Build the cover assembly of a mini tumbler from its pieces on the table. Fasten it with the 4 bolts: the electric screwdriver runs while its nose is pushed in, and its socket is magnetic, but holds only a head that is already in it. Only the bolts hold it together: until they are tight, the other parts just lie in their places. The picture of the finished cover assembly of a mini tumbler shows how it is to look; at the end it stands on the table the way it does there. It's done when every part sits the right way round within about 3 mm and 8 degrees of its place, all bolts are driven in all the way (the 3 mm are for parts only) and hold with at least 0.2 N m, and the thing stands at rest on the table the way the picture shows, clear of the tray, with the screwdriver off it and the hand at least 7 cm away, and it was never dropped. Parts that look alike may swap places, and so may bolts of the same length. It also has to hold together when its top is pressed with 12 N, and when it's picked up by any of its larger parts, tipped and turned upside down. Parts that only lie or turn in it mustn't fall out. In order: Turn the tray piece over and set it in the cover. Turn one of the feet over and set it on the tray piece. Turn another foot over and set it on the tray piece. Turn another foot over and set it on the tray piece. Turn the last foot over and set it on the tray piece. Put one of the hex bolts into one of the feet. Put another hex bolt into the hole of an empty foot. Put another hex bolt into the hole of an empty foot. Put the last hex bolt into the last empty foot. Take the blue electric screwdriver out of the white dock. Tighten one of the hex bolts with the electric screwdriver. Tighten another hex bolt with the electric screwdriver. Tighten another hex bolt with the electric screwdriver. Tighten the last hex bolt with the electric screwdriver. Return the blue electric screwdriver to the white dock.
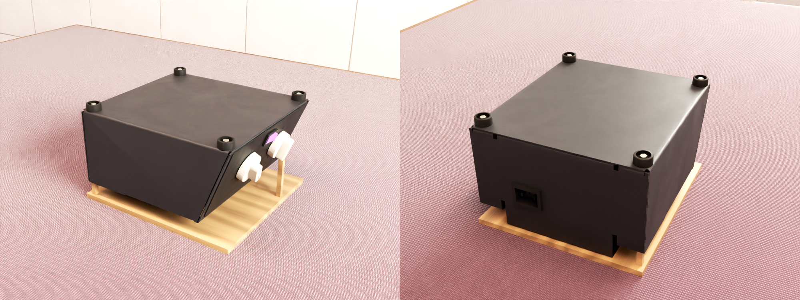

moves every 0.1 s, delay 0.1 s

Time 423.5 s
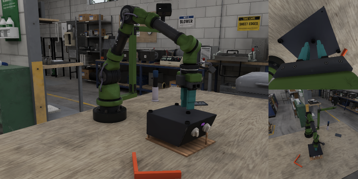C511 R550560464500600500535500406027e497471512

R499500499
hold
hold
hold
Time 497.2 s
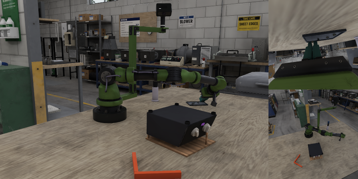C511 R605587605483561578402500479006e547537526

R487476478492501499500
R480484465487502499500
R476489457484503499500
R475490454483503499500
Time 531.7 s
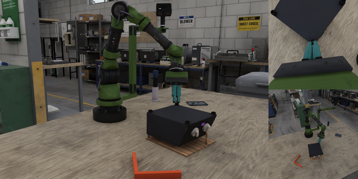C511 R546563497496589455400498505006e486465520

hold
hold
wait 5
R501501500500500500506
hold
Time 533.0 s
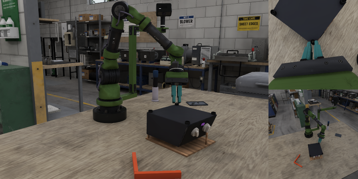C511 R546564497496590456400498505012e486465520

hold
hold
hold
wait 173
R500492501
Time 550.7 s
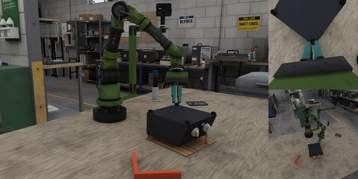C511 R546563497496590456400498505012e486465520

R500483502501499500500
R505485513503496501500
R512494528505493502500
R517502540506491503500
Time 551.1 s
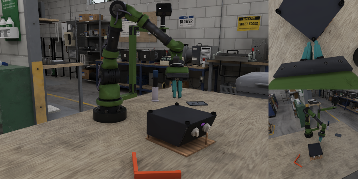C511 R547558501497591458400497501012e483464523

R520508546507489503500
R520511548507488503500
R520512547508488503500
R520512547508488503500
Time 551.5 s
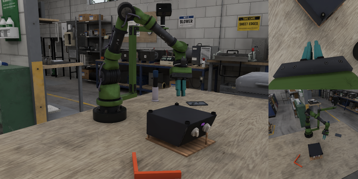C511 R556562520499594467401493484012e491467519

R521512547508488503500
R521511548508488503500
R521510548508488503500
R520510548508488503500
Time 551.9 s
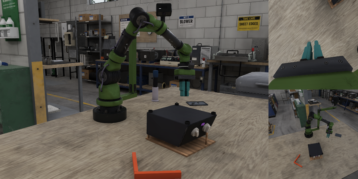C511 R565567541499598478406491466012e505474516

R520510547508488503500
R520510547508488503500
R520510547508488503500e532526511
R520510547508488503500
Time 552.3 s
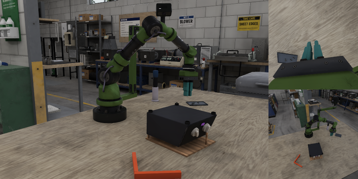C511 R573571562496599489415491449012e520483519

R520510547508488503500
R519510547508488503500
R519510547508488503500
R520510547508488502500
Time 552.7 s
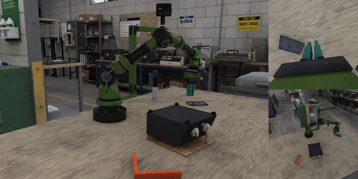C511 R581575582492600499426493434012e533495528

R520510547508488502500
R517512542507490502500
R514515534506492502500
R509516521504495501500
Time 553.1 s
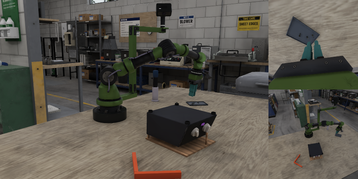C511 R589580601487599508438498422012e540508542

R504515508
R501509501
hold
R501500500
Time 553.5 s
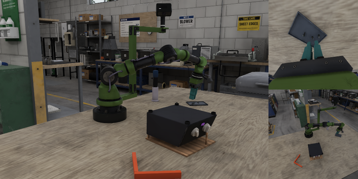C511 R590586605486598510440499420012e542514547

hold
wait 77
R500501499
R500509499500501500500
R500519499501502501500
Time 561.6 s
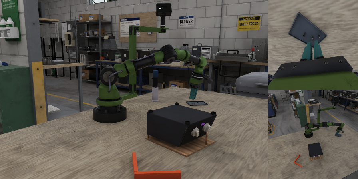C511 R591586605486599510440500420012e543514547

R500519499501502501500
R500510500
hold
hold
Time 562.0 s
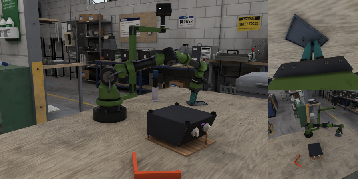C511 R591592604485598511438500422012e544517546

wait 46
R500500500500500500497
R500500500500500500508
hold
hold
R500500500500500500497
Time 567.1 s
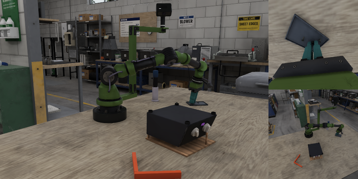C511 R591592604486598511438500422010e544517546

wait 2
R500500500500500500508
hold
R500500500500500500497
hold
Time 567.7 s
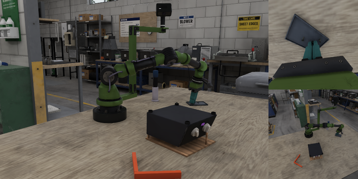C511 R591592604486598511438500422006e544517546

R500500500500500500497
hold
hold
hold
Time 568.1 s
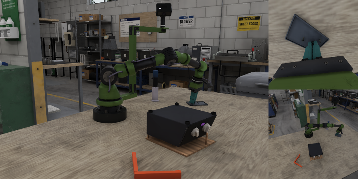C511 R591592604486598511438500422006e544517546

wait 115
R500495500
R500488500
R500479499500501500500
R500473496499503500500
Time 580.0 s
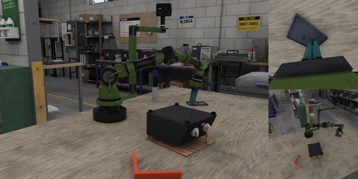C511 R591589604486598511438500422006e543516546

R500476489498508500500
R499485482497514500500
R499492477496517500500
R499494476496518500500
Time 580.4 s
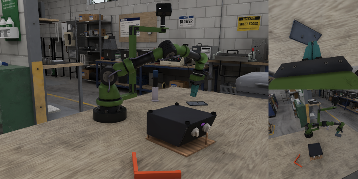C511 R590580599488599510427498432006e541509543

R500495475496518500500
R500496475496518500500
R499496475496519500500
R498496475496519500500
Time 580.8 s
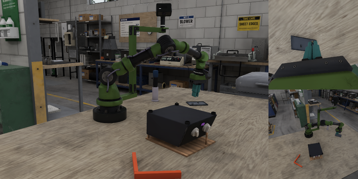C511 R590578588490599507411495454006e538503536

R498495475496518500500e494490486
R498495476496518500500
R497495476496518500500
R497496475496518500500
